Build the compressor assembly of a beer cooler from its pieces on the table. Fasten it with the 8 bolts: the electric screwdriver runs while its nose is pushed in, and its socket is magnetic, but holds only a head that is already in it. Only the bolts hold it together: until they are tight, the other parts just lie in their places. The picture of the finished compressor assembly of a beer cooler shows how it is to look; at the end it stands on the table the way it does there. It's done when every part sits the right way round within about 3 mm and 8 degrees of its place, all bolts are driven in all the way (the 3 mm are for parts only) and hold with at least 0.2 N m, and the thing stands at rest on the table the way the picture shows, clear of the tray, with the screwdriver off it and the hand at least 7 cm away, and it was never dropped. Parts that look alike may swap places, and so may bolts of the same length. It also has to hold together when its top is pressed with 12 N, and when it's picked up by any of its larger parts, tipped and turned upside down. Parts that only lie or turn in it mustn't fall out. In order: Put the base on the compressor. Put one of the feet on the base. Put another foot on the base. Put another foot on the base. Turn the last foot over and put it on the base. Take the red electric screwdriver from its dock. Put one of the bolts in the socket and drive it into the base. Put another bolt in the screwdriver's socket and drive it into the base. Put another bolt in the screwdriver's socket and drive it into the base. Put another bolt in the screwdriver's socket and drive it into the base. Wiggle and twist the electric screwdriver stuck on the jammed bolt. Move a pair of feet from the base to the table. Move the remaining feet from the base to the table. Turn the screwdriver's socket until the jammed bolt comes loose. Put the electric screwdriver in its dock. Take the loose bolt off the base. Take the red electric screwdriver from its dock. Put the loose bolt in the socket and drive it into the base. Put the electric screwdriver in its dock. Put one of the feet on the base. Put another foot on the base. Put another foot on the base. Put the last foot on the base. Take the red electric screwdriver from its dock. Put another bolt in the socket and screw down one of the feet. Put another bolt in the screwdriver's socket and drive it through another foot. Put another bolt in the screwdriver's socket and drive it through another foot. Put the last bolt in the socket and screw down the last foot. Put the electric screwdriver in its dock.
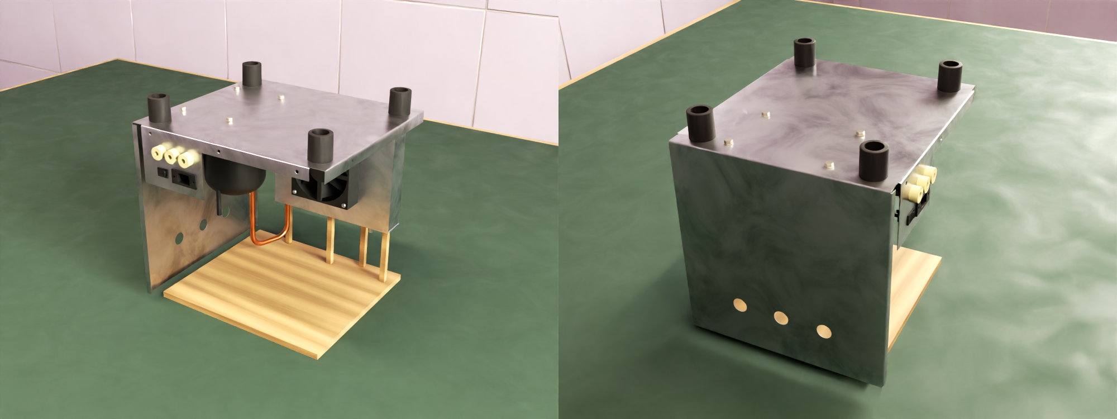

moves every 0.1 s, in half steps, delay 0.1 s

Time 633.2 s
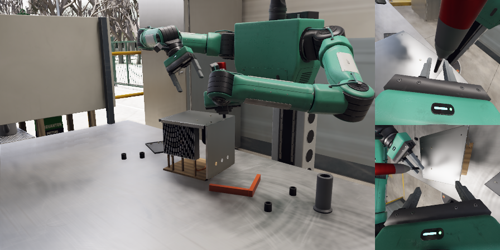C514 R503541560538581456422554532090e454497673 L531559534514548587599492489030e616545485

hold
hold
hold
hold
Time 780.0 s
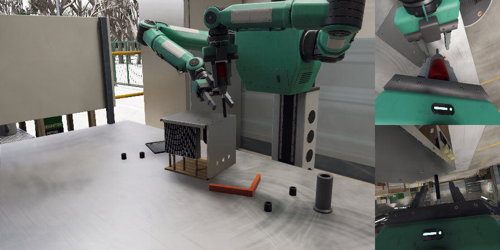C514 R530557533538553424589500545060e458491643 L529539531507600498600493504034e604487483

hold
hold
hold
hold
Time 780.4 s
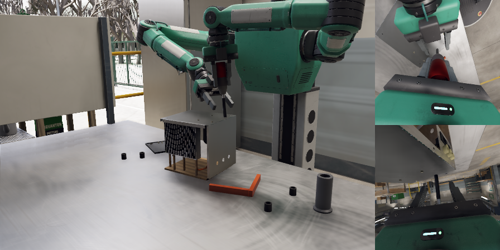C514 R530557533538553424589500545060e458491643 L529539531507600498600493504034e604487483

hold
L500502503500500497540
L500502503501500499540
L500502503500500500540
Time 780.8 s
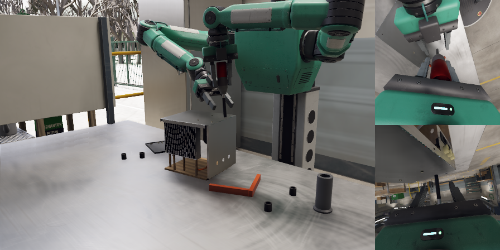C514 R530557533538553424589500545060e458491643 L529539531508600499600492503061e603487483

L501498501500500500525
hold
hold
hold
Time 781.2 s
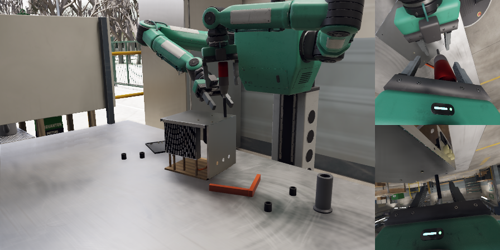C514 R530557533538553424589500545060e458491643 L529539531508600499600492503086e603487483

L501494501
L500490500
L501482501
L501474501501500504500
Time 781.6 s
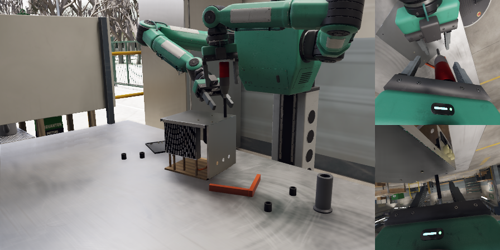C514 R530557533538553424589500545060e458491643 L529537531508600499600492503086e604486483

L503470503501500507500
L504470504501500510500
L504474504501498510500
L504482502501500507500
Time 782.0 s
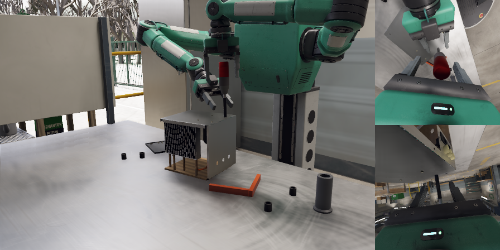C514 R530557533538553424589500545060e458491643 L529532532502600500600498504086e607484483

hold
L501496501501500501500
hold
hold
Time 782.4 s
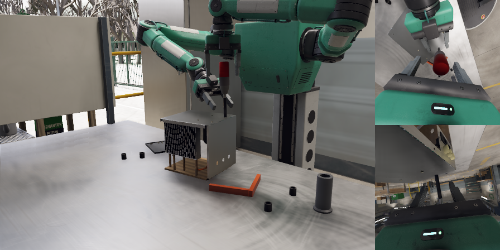C514 R530557533538553424589500545060e458491643 L529530532500600501600500504086e608484482

hold
hold
hold
hold
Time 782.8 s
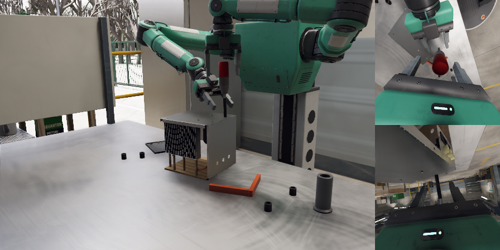C514 R530557533538553424589500545060e458491643 L529530532500600501600500504086e608484482

hold
hold
hold
hold
